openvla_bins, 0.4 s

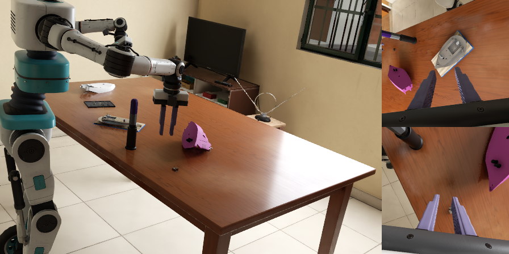R -96 18 1765, -13 93 36, 97 5 24, 29. L -345 -274 2232, 5 96 -28, -69 24 68, 43. Base. Camera 726, 12 -94 -32

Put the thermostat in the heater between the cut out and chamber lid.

150 180 105 135 48 97 65 128 128 128 128 128 128 87 128 128 128
